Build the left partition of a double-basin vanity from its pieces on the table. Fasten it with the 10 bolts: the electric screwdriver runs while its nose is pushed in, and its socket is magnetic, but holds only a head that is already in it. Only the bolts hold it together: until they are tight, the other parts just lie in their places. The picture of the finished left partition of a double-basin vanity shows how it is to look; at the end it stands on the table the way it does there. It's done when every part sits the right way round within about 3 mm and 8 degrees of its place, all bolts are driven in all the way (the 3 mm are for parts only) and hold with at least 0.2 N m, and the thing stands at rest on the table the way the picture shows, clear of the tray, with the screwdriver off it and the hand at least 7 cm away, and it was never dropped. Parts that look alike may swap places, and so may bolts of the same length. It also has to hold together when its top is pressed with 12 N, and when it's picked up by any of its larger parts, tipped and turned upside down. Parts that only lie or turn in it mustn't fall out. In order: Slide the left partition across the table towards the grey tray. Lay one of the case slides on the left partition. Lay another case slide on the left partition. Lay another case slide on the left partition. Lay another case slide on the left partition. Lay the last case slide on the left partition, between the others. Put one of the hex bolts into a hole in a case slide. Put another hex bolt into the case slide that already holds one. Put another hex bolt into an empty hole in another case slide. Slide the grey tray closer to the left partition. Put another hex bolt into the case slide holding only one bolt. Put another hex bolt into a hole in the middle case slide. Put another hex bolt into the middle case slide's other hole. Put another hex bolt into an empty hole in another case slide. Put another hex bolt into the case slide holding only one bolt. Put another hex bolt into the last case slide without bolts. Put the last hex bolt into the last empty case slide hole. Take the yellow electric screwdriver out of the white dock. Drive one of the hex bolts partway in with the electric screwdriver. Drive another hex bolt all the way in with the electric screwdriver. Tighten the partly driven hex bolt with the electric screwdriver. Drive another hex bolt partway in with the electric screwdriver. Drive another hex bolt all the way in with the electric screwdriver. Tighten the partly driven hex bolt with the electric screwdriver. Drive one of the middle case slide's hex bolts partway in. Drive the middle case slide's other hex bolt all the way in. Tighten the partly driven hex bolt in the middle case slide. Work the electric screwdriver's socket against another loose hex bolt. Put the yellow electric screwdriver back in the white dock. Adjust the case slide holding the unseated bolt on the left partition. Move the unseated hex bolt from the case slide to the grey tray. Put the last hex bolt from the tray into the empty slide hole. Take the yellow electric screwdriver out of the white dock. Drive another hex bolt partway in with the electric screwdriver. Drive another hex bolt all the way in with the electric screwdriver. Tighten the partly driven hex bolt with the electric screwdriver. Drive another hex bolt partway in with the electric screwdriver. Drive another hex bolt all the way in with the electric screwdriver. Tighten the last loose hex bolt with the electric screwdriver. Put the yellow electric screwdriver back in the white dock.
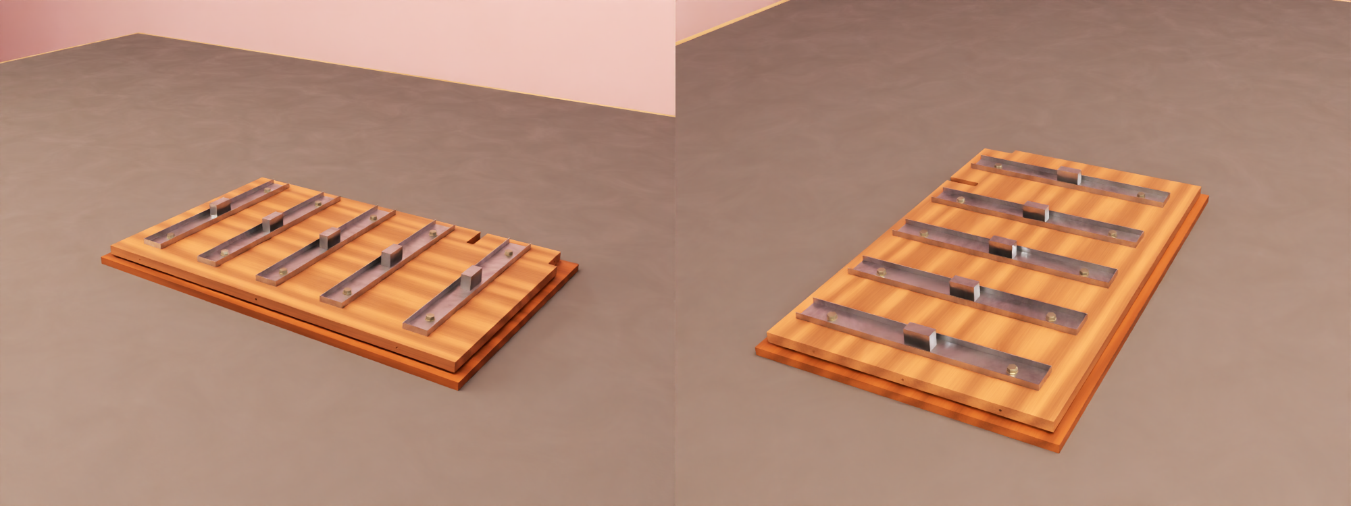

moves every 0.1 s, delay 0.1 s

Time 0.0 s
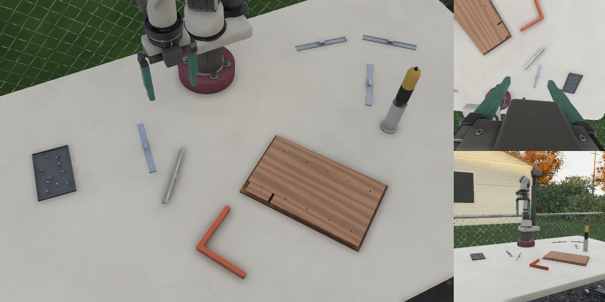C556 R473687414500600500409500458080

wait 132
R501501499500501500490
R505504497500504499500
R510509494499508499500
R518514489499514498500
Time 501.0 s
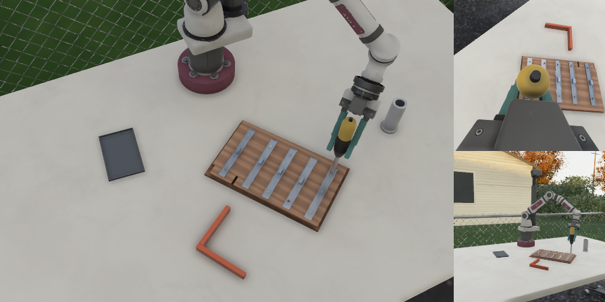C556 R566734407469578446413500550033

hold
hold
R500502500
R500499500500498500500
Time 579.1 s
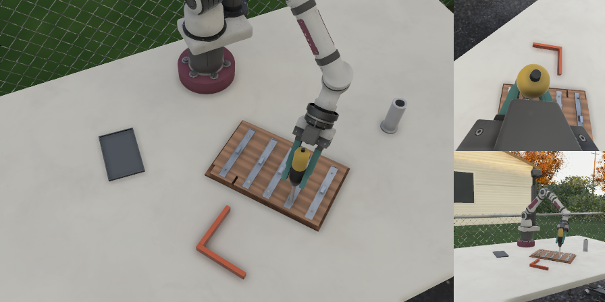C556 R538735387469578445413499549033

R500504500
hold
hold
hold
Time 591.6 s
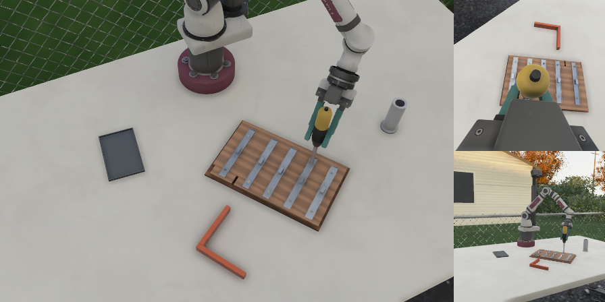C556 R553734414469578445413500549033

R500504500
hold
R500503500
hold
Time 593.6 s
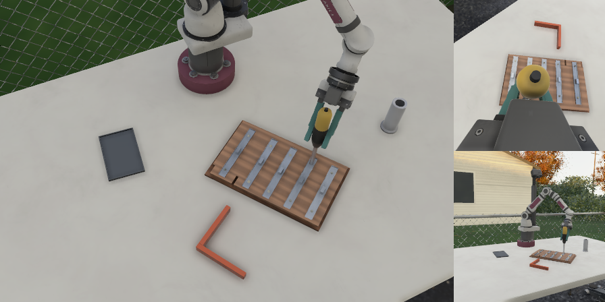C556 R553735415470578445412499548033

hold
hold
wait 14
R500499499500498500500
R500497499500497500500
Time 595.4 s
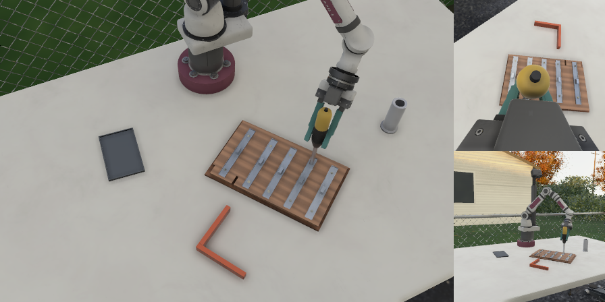C556 R553735415469578445413500549033

R500497499500497499500
R500497499
hold
R501496500
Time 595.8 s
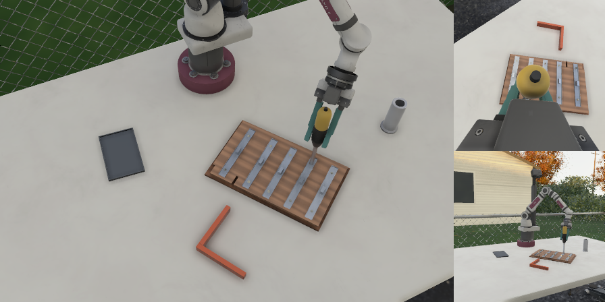C556 R553734414472579445411500545033

R501496500
R500497500
R500497500
R500495500
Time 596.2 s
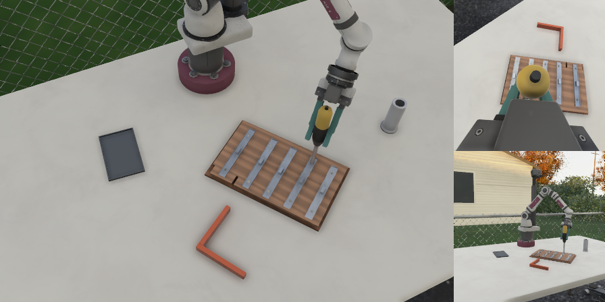C556 R554733414472578444411500545033

R500492500
R499490501
R496492502
R492495504
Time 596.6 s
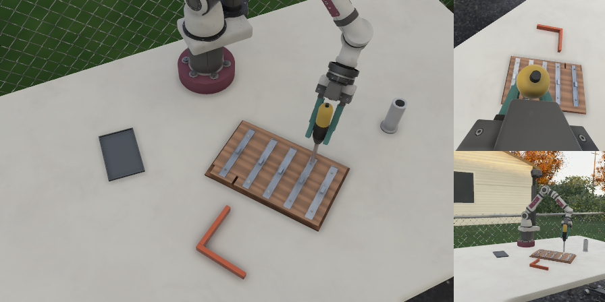C556 R553730414472578444411500545033

R486496507500502501500
R481497510
R478499512500503500500
R479501511500503500500
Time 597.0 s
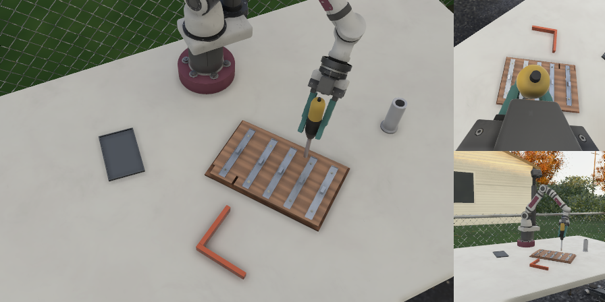C556 R548729417471578445411500546033

R484502509
R489503506
R495501503500501500500
hold
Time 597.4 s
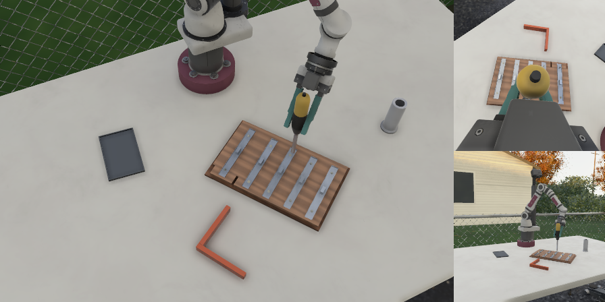C556 R540730421470578445413500549033

hold
R500500500
hold
hold
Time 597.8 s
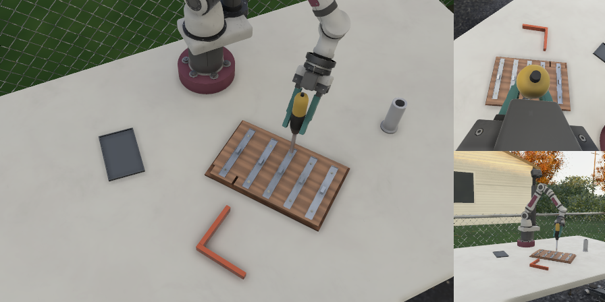C556 R540730421469578445413500549033

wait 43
R500500501
R500502501
R500504501
R500505501
R500504501
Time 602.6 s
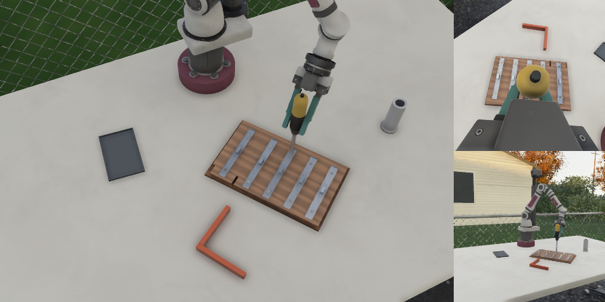C556 R540731421469578445413500549033

R500503500
hold
R500501500
R500500500
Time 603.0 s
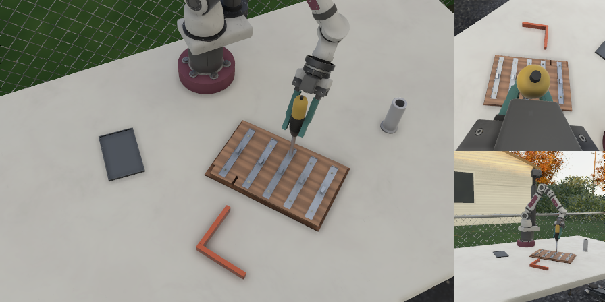C556 R540733421469578445413500549033

hold
R500499499
hold
R499500497503500499500
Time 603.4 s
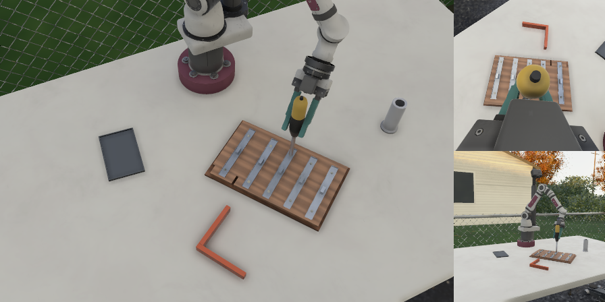C556 R540733421469578445413500549033

R498501493506500497500
R497501491508500496500
R496501492508500495500
R495501492507500495500
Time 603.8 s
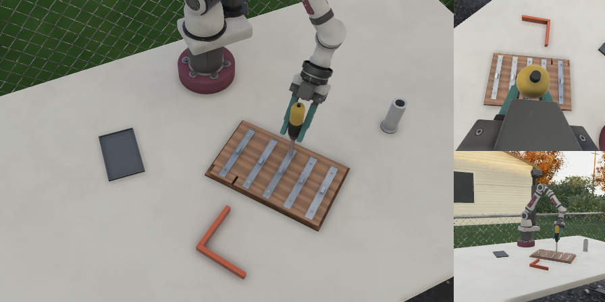C556 R539734418473584454413499549033

R495502492507500495500
R496503492508500496500
R496503493508500496500
R496503493507500495500
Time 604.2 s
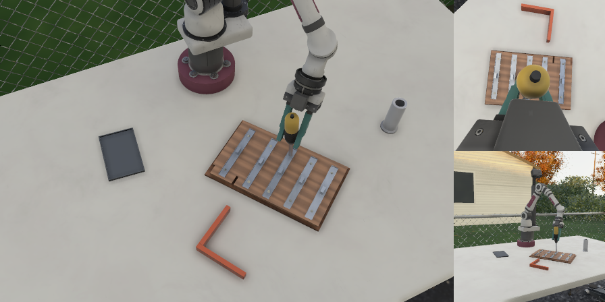C556 R537735414479591464413499549033

R496503493507500495500
R496504493508500495500
R496504493508500496500
R497504493507500496500
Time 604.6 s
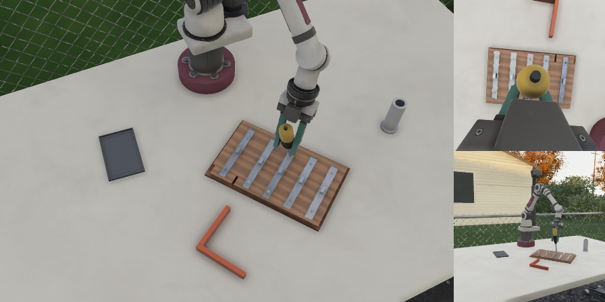C556 R535738411486596476413500549033

R497504494506500496500
R497504496505500497500
R498503497504500497500
R499502498
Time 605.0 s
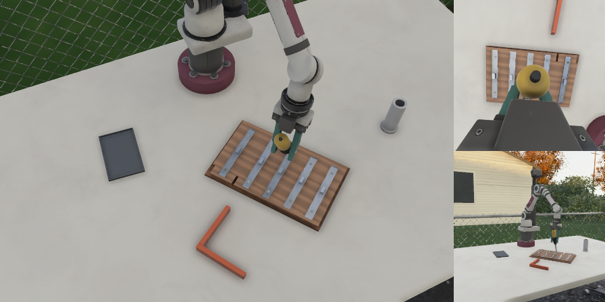C556 R534740409491599485413500549033

hold
R500500501500500500500
hold
hold
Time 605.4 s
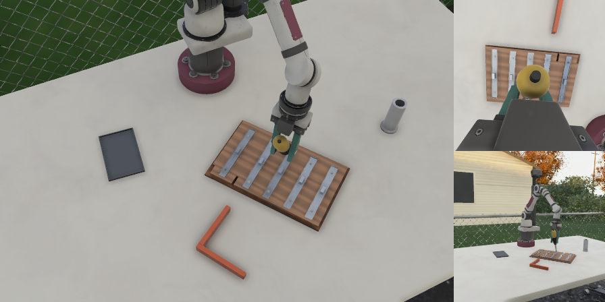C556 R533740409492599486413500549033

hold
hold
hold
hold
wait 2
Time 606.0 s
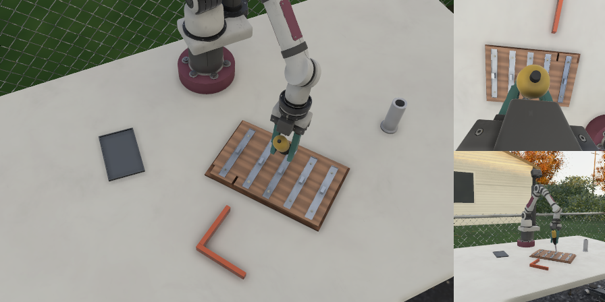C556 R533740409492599486413500549033

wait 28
R500499499
R500498499
R500497499
R500496500
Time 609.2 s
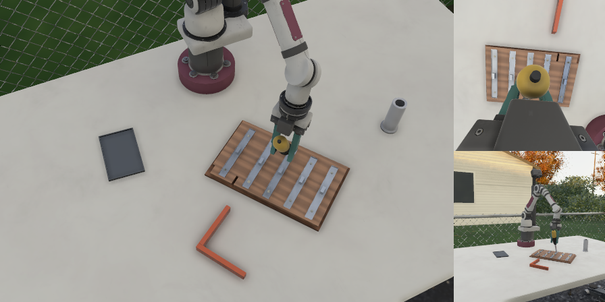C556 R533740409492599486413500549033

R500495500
R500494500
R500493500
R500494500
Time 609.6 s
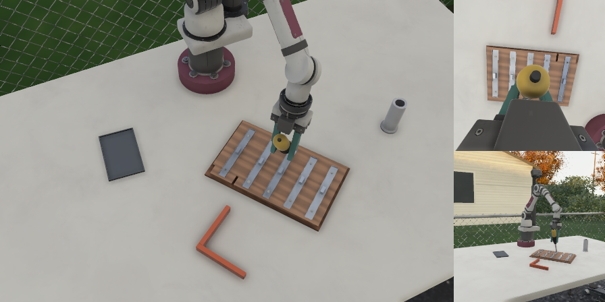C556 R533738409492599486413500549033

hold
hold
hold
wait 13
R501496502498500501500
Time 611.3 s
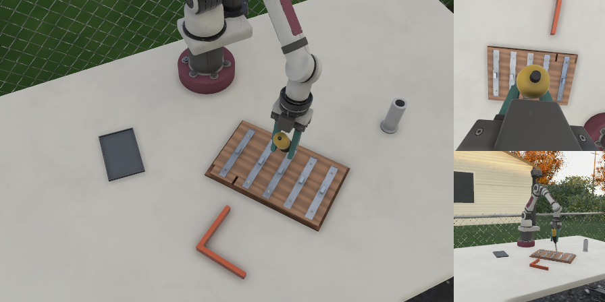C556 R533737409492599486413500549033

R502493504496500502500
R504491507492500505500
R506489511489500507500
R507487515486500509500
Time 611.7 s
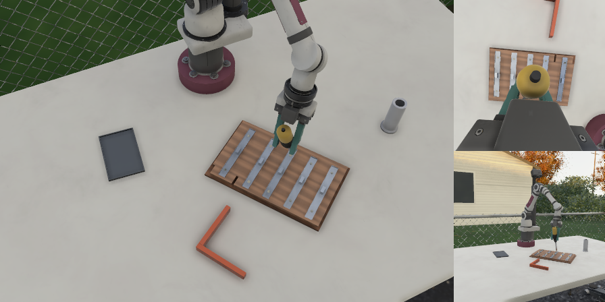C556 R535733412485596474413500549033

R507487517483500510500
R508490517483500510500
R508495516485500509500
R507500512489500507500
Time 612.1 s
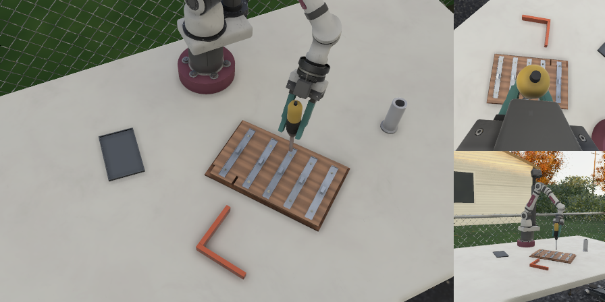C556 R538729418474585454413500549033

R505502508493500504500
R503501504
R501500502499500500500
hold
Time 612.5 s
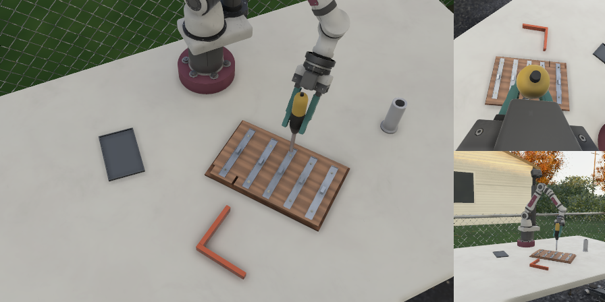C556 R540730421470579446413500549033

hold
hold
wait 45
R501502500
R501505500
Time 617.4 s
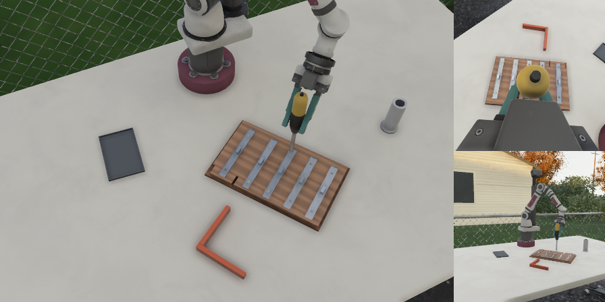C556 R540730421470579446413500549033

R501506500
R500505500
R500503500
R500502500
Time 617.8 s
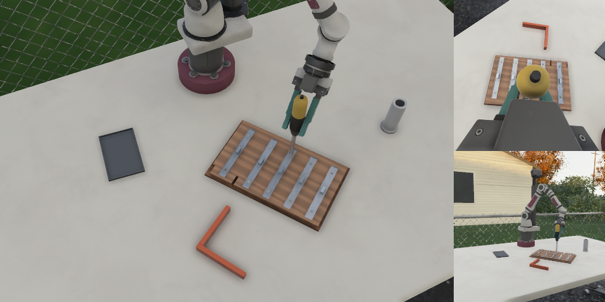C556 R540732421470578446413500549033

R500501500
R500501499
hold
hold
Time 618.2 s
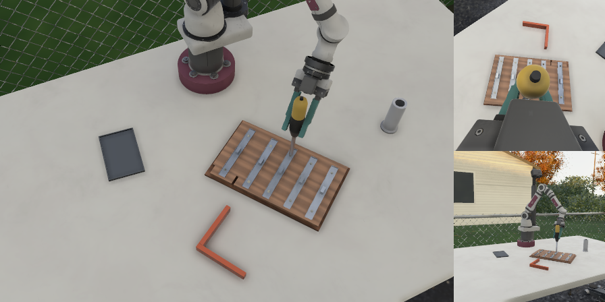C556 R540733421470579446413500549033

R500499500
R500499499
R499500497502500499500
R497500494506500497500
R496501492508500496500
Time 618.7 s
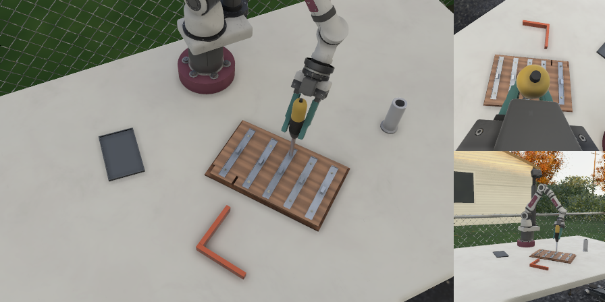C556 R539734419471581449413500549033

R496502492508500495500
R496502492507500495500
R496502492507500495500
R496502492508500496500
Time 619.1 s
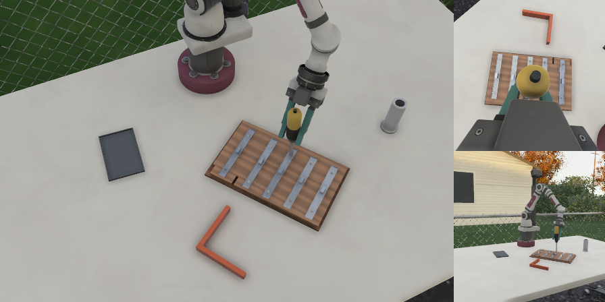C556 R537735416477589460413500549033

R496502492508500496500
R496503492507500495500
R495504493507500495500
R496504493508500495500
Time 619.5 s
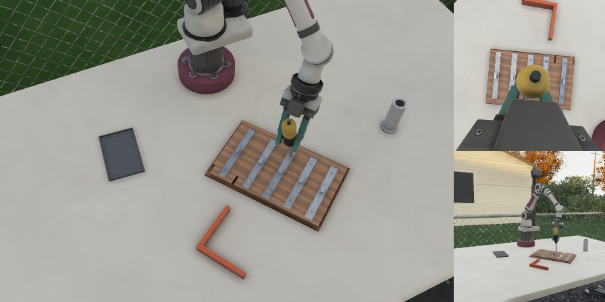C556 R535737412484594471413500549033

R496504493508500496500
R496504493507500496500
R497504495506500496500
R498504496505500497500
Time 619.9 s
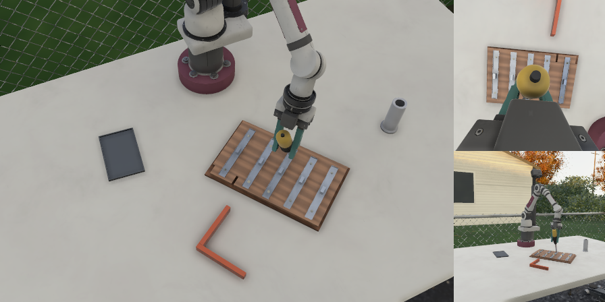C556 R534739410489598481413500549033

R498503497504500498500
hold
R499501500
R500500500500499500500
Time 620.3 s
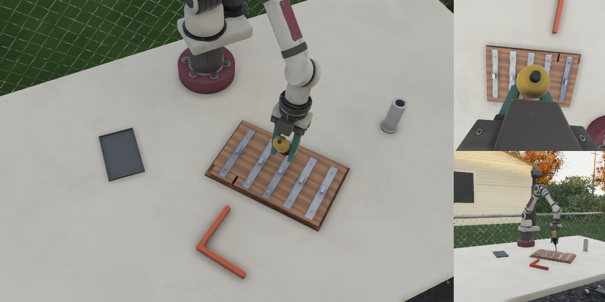C556 R534740409492599486413500549033

hold
hold
hold
hold
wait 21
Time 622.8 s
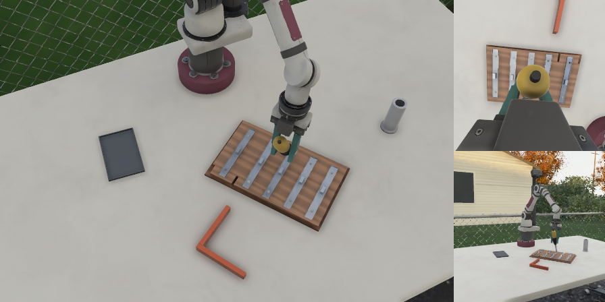C556 R534740408493599486413501549033

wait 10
R500499503499500501500
R501498505497500502500
R502497507496500504500
R502497507495499505500
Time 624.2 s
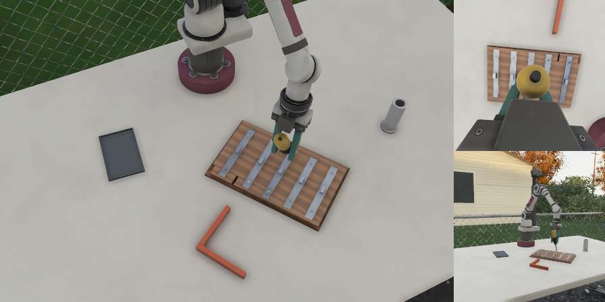C556 R534739410492598482413502549033

R503497508495499505500
R503497509494500506500
R503496509494499506500
R503497509494499506500
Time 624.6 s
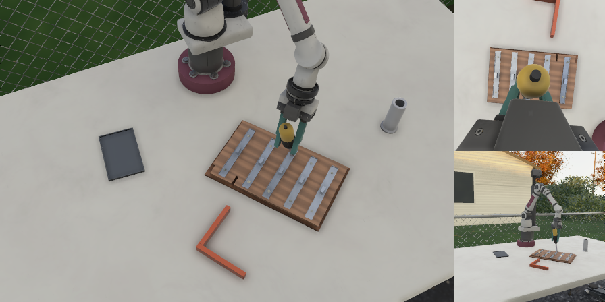C556 R536737413485594469413502549033

R503497509494500506500
R503497510494500506500
R504498510494500506500
R504499510495500506500
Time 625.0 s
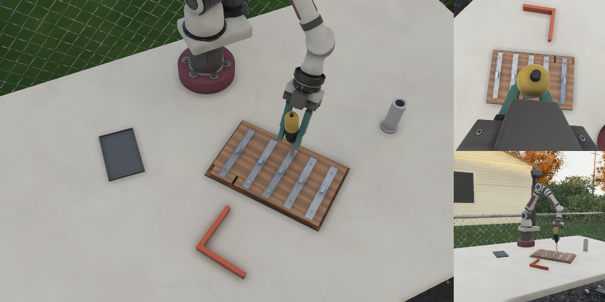C556 R538735416479589459413502549033

R504499509495500506500
R503499509495500506500
R503500508496500505500
R502500508496500505500
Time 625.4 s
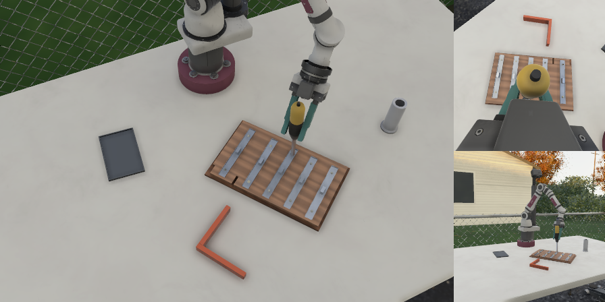C556 R540734420473581448413502548033

R501501507498500504500
R500501505499500503500
hold
hold
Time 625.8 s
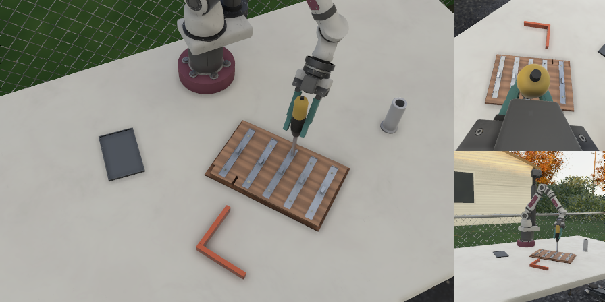C556 R541733422471578444412502548033

hold
hold
hold
hold
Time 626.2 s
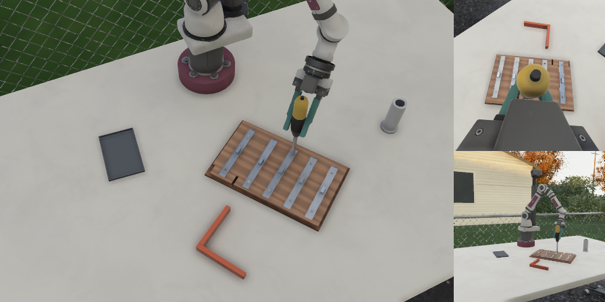C556 R541734422471578444412502548033

hold
hold
hold
hold
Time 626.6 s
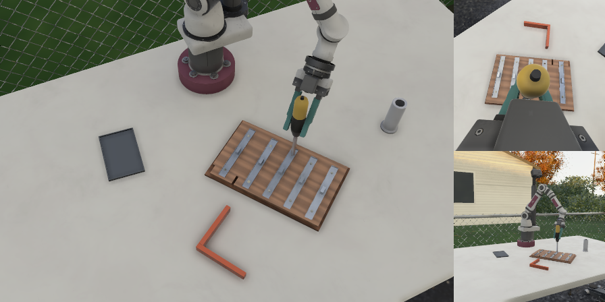C556 R541734422471578444412502548033

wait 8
R499502501
R500501500502499501500
R501500498502497501500
R501499498502497501500
R500498499
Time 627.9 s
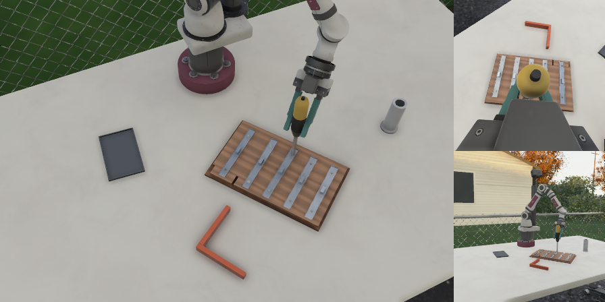C556 R541734421472578445411500546033

R500497500500499500500
R500497500
R500497500
R500497500
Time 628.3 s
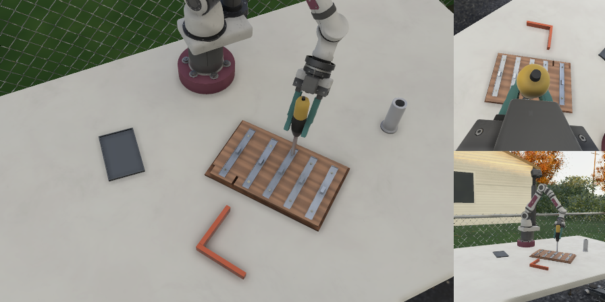C556 R541733421472579445410500545033

R500496500
R500495501
R500492501
R500491500
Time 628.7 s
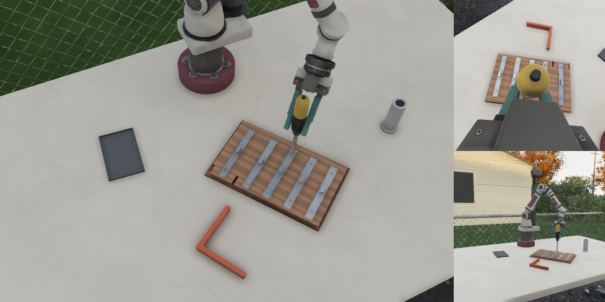C556 R541731421472579445410500545033

R499493500500501500500
R499496500500502500500
R499499500500502500500
R498501501500503500500
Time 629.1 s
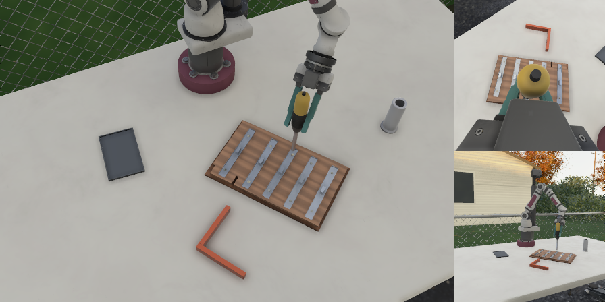C556 R541729421472579445411500546033

R498502501500503500500
R498503501500502500500
hold
hold
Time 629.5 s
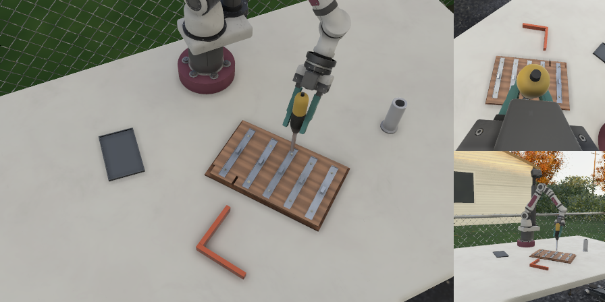C556 R540730421469579446413500549033

hold
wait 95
R501500500
R502502500
R501504500
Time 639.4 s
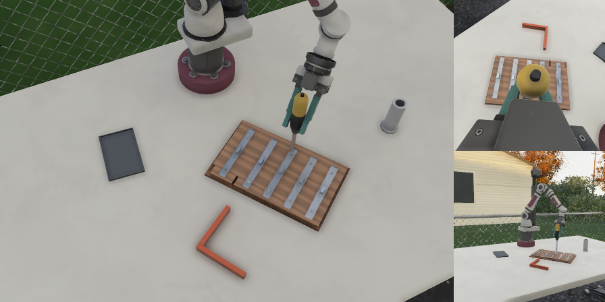C556 R540730421469579446413500549033

R500504500
R500504500
R500504500
R500503500
